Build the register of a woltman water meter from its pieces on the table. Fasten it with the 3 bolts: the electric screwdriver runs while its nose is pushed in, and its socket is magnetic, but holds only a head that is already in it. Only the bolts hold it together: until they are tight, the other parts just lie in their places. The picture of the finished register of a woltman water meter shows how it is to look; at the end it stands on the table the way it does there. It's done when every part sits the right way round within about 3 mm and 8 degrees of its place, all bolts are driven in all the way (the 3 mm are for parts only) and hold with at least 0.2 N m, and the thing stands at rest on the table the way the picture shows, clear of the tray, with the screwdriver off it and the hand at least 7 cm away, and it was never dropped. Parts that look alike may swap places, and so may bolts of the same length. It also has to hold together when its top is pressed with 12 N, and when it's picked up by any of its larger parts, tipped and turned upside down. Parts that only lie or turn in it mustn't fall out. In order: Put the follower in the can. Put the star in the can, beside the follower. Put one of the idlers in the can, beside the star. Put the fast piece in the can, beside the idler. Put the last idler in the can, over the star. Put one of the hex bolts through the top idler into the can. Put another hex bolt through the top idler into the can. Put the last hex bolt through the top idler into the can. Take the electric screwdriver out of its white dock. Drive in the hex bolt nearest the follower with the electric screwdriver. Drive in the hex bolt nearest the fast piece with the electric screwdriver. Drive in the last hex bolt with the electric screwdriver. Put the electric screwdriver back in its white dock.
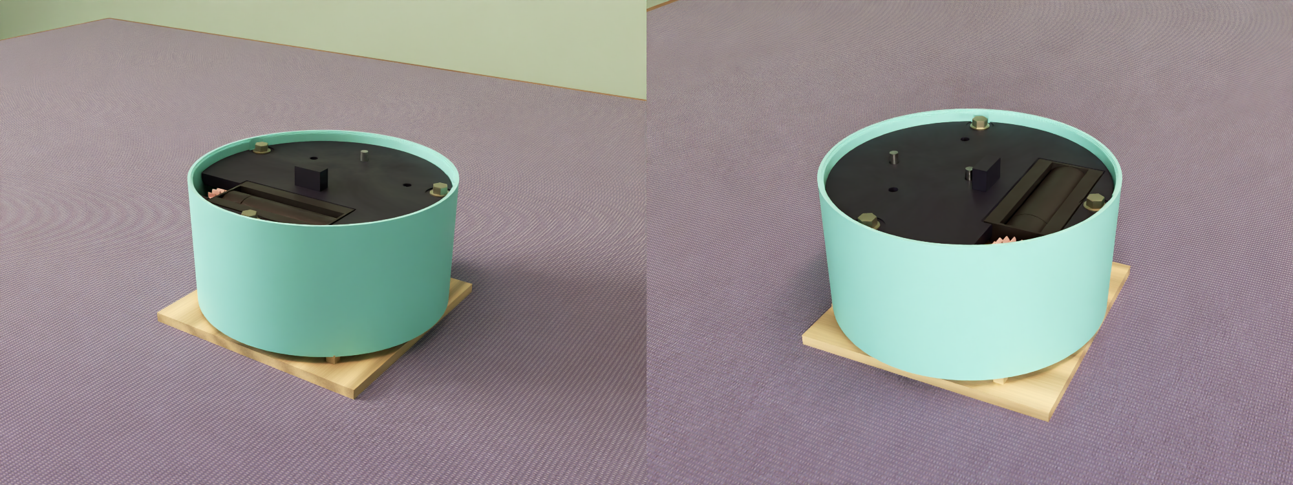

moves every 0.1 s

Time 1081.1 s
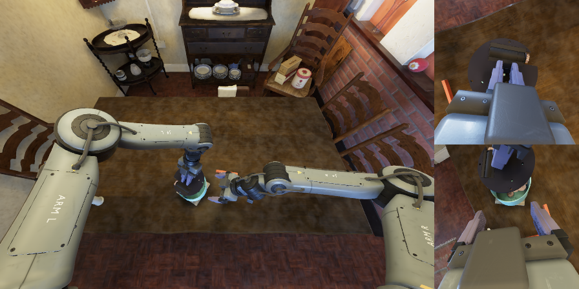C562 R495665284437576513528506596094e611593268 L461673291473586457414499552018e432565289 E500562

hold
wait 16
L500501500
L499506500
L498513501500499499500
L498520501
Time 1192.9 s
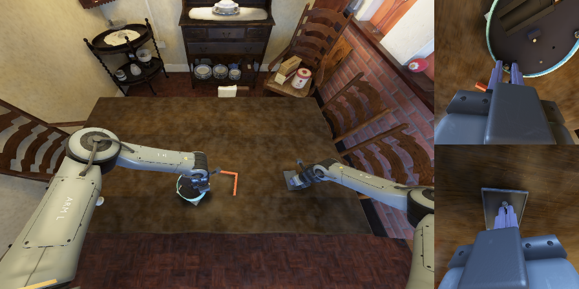C562 R610719303498600506406500465004e625591254 L481698291500600500464500593018e424580287 E500562

hold
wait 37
R500497499 L500498500
R499493499 L500494500
R495488499500502501500 L500488500
R489484498501506503500 L500482500
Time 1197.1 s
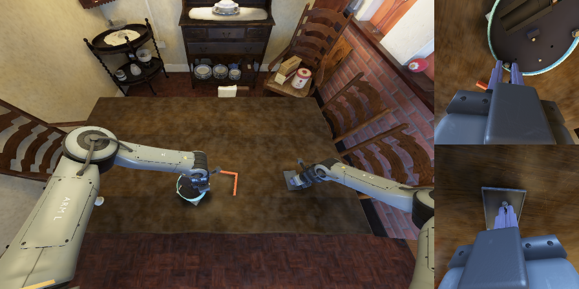C562 R610716302498600507406500467004e627589253 L481695291500600500464500593018e423578287 E500562

R481481495502511506500 L500478499500499500500
R471480492502517510500 L501475498500497500512
R461480490502523514500 L502477498500492500500
R453482489502527517500 L503482497500487500500
R449484487501529518500e510499480 L505489494500480501500
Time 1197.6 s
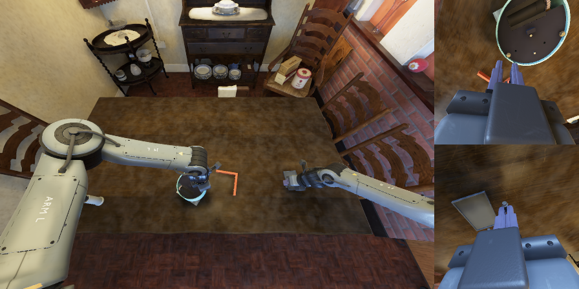C562 R592706298481597515402480502004e634586243 L482683290500600500454500589022e420572287 E500562

R448485488500529520500 L507495492500474500500
R449483489499529521500 L508499491499471500500
R450483487497528522500 L507500491499470500500
R450483487495527523500 L509500491500470500500
R450486486493526524500e501507494 L509500491500469500500
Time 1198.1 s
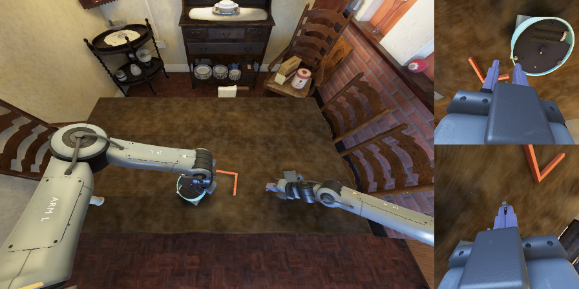C562 R563697291456585528433448552004e637588234 L486682286500600500414500551030e422577287 E500562

R449490486492525524500 L509501490500469500500e507508501
R447494486491524525500 L509502490500469501500
R447498485489523527500e490524504 L509501490500469500500
R449501486488522528500 L509501491500470500500
R450503487486520528500 L509501491500470500500
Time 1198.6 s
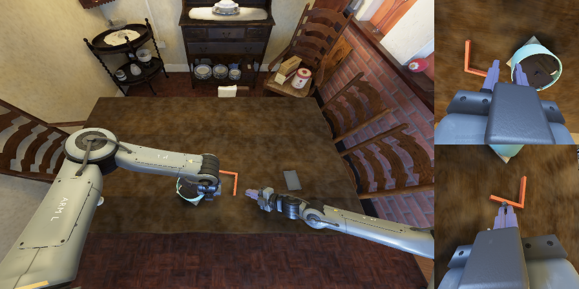C562 R534693283434564539493443582004e634599235 L491682280500600500400500494030e425581287 E500562

R450504486485518528500 L510501491500469500500e509507500
R450504487484517528500 L509500492500469500500e512498502
R450504486483515529500 L508501491500469500500
R454503486485512527500 L507501491500472500500e508504500
R461502487487509523500 L507500492500476500500e511495501
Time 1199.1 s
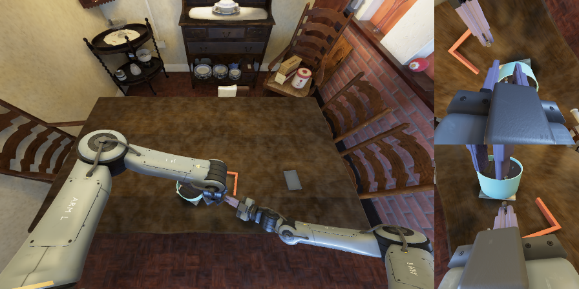C562 R507694276419537546541481589004e621620234 L496682275500600500420500441030e430583287 E500562

R471502492490507517500 L505500495500483500500
R480501496493504511500 L503500496500488500500
R489500498496502506500 L502500497500493500500
R497500500
hold
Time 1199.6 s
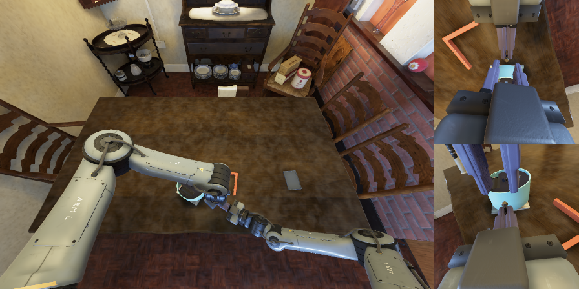C562 R498695273417527548550500587004e613629232 L497682273500600500433500425030e432583287 E500562

hold
hold
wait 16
L500502500500501500481
L500504500
L500507499500502500500e503501500
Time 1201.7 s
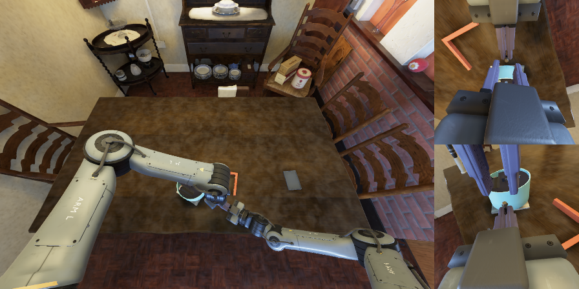C562 R498696273417527548550500587004e613629232 L497684273500600500432500426030e433584287 E500562

L501511499500503500500
L501513500500503500500
L500512500500503500500
L500509500
L500507500500501499500
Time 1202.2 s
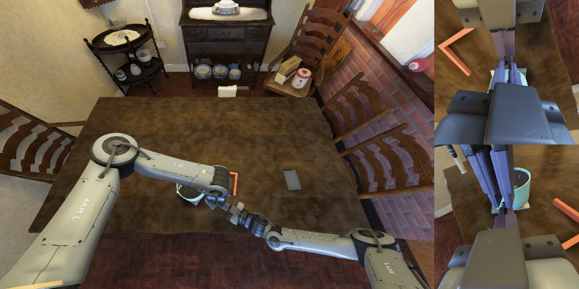C562 R498695273417527548550500587004e613629232 L498689273500600500429500430011e434586287 E500562

L500506500
L499504500500500500500
L500502500
L500502500500500500489
L500501500
hold
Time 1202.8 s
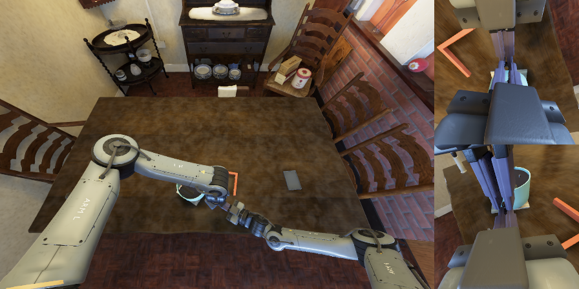C562 R498696273417527548550500587004e613629232 L498691273500600500428500430011e434587287 E500562

hold
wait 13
R500499500500500501514
hold
hold
hold
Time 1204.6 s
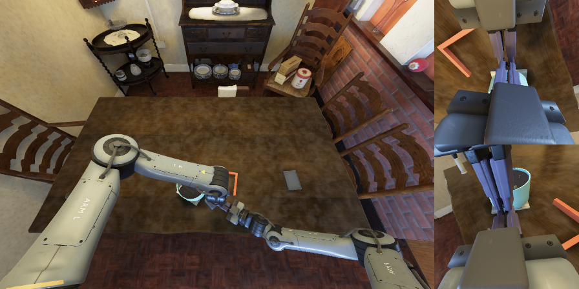C562 R498695273416526548550500587016e613629232 L498691273500600500428500430007e434587287 E500562

hold
hold
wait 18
R500500499 L499499500
R502499498 L498496501
R505498497 L495492502
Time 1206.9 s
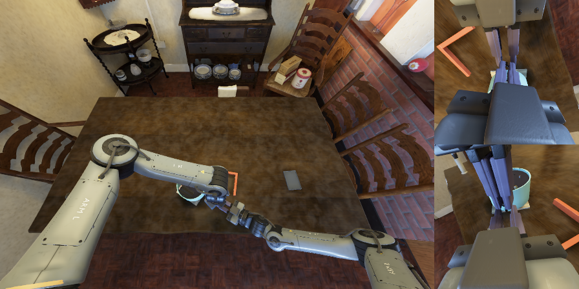C562 R498695273416526548550500587018e614629231 L497690273500600500428500430007e433587287 E500562

R507498496 L489488503
R506498495 L480484504
R505498496 L471479505
R505498498 L464479505
R503499499 L459486505e459482493
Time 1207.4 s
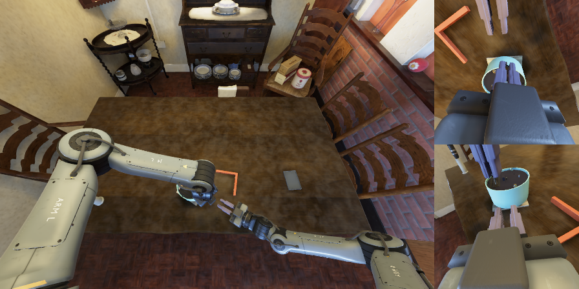C562 R502694271416526548550500587018e617627230 L484681276500600500428500430007e419580286 E500562

L456495505
L456507505
L458516505
L464520505
L470519506
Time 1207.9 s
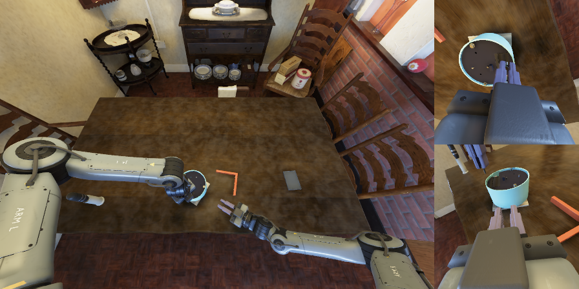C562 R502695271416526548550500587018e616627230 L462686278500600500428500430007e398579278 E500562

L478515504
L486509503
L494504501
hold
hold
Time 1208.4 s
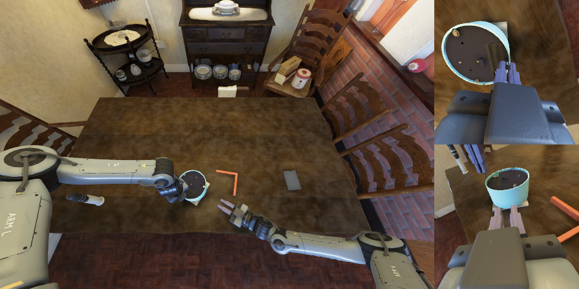C562 R502695271416526548550500587018e616627230 L455690279500600500428500430007e392581275 E500562

hold
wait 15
L500503501
L500506501
L500509500
L500510501e504503503
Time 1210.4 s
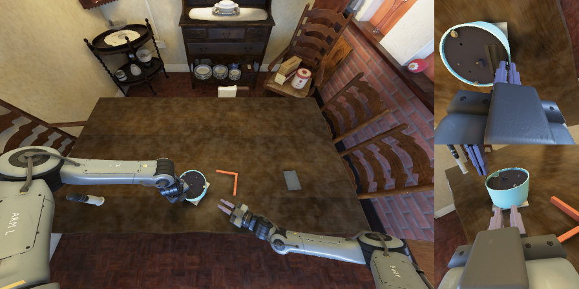C562 R502695271416526548550500587018e616627230 L455693280500600500428500430007e393582275 E500562

Re501501504 L500508502
L500505501
hold
hold
L500500500
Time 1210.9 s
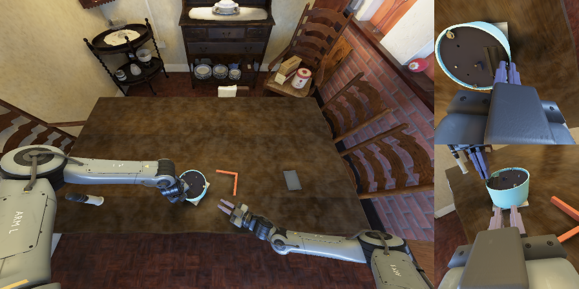C562 R502694271416526548550500587018e617626231 L455695280500600500428500430007e394582276 E500562

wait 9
L500501500
L499502500
L499503500
hold
L500502500
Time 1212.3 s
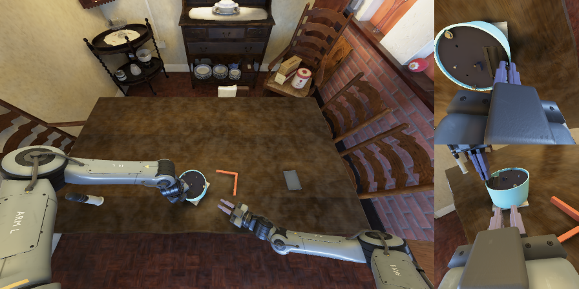C562 R502694271416526548550500587018e617626231 L454696280500600500428500430007e394583276 E500562

L500503500
L500504500
L500504499
L500504499
hold
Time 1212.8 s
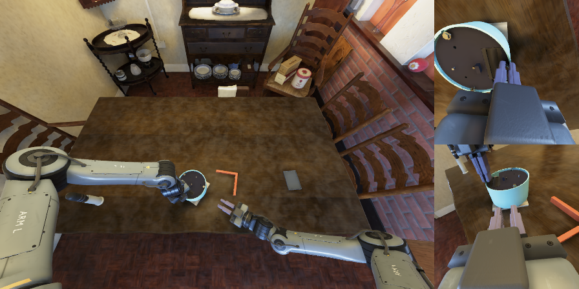C562 R502694271416526548550500587018e617626231 L455697280500600500428500430007e395584276 E500562

hold
L500500499499500500500
hold
hold
hold
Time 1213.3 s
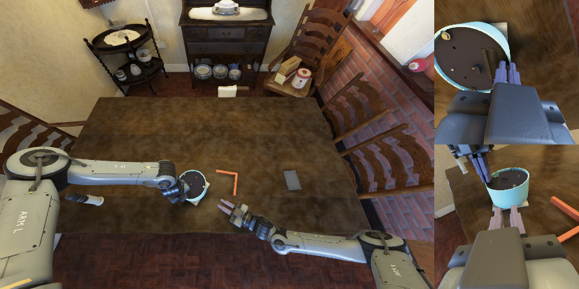C562 R502694271416526548550500587018e617626231 L455698280500600499429500430007e395584276 E500562

L500500500500500500514
L500500500500500500511
hold
hold
hold
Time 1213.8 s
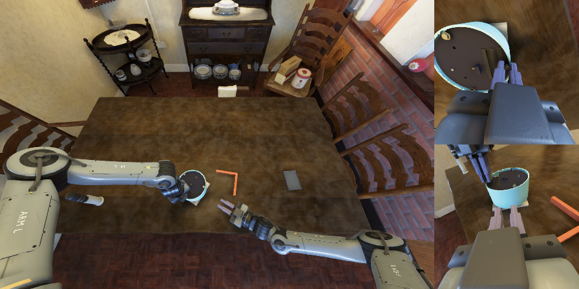C562 R502694271416526548550500587018e617626231 L455698280500600499429500430018e395584276 E500562

hold
L500500500
hold
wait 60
L500497500
L500492501
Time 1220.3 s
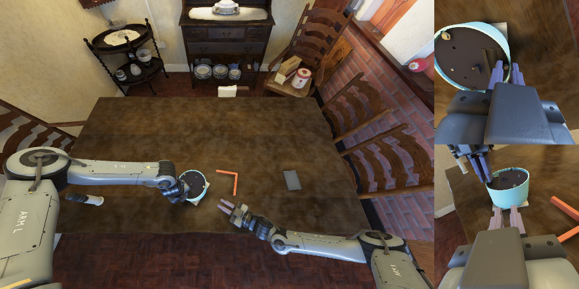C562 R502694271416526548550500587018e617626231 L455697280500600499429500430018e394584276 E500562

L500484501
L499478500500500500540
L495472502500499500540
L490468503500497500540
L483468506501495499540
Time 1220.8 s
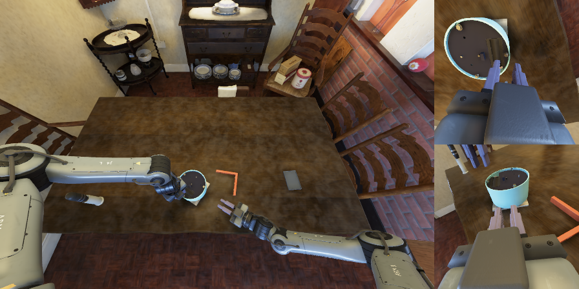C562 R502694271416526548550500587018e617626231 L452684281501600500430500429035e389576274 E500562

L475471509501493499529
L467475512500491498500
L463477515501489497500e466483469
L460478515501488497500
L459477515501488497500
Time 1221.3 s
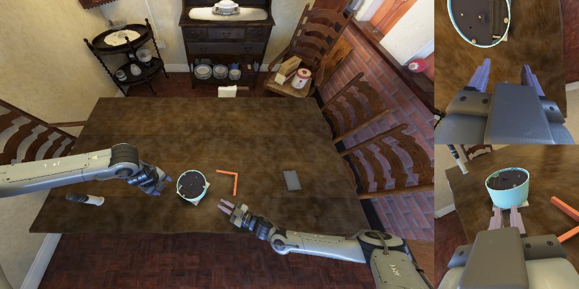C562 R502695271416526548550500587018e616627231 L434670287505600502444505417064e372567258 E500562

L460477516501488497500
L460477517500489497500
R500500500 L460477516500489497500
L461476516501488498500
L461477516500488497500
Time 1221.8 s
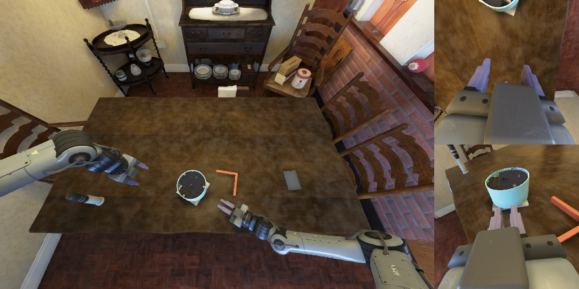C562 R502695271416526548550500587018e616627231 L412657296510599505465508407064e360564240 E500562

L461478515500488497500
L459481512500488497500
L460484510500488497500
L460490503500488497500
L460497497500488496500
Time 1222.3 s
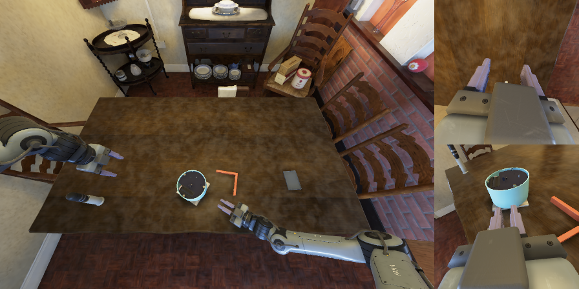C562 R502695271416526548550500587018e616627231 L392648302515599508485510402064e356565228 E500562

L458505488500488496500
L457511482499488496500
L458515479499488496500
L459516480499488497500
L459516480499488497500
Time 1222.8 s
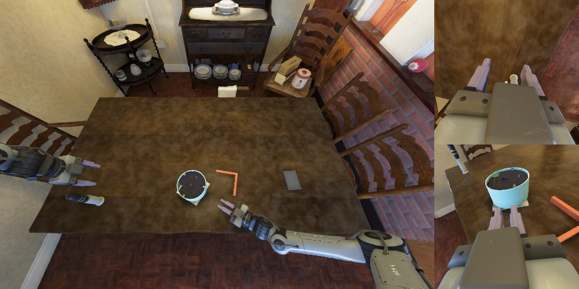C562 R502695271416526548550500587018e616627231 L366653292521597511512509401064e353569213 E500562

L458516480499488496500
L458516479499487495500e499508484
L458515479499488495500
L459515480499488496500
L460515481498488496500
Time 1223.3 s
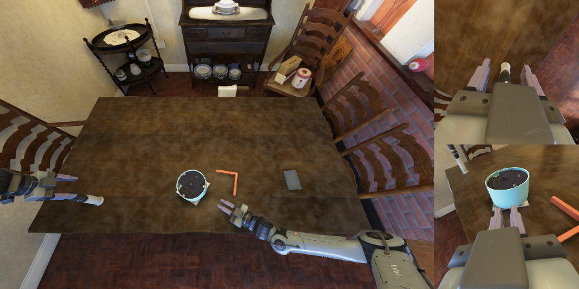C562 R502694271416526548550500587018e617626231 L343661281527595515536504407064e352571206 E500562

L465514482498489496500
L470511484499491497500
L477508488499494498500
L484505493499496499500
L492503497
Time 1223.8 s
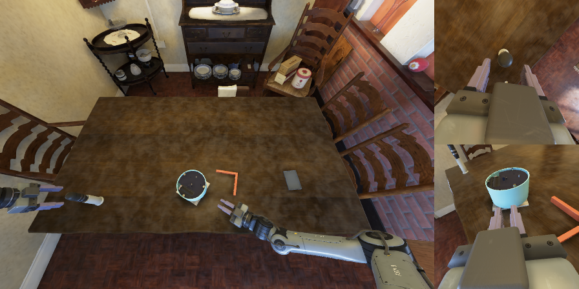C562 R502694271416526548550500587018e617626231 L328666273530594516549500413064e352572209 E500562

L498501499500499500500
L500500500
hold
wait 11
L501501500500500500490
L502505502
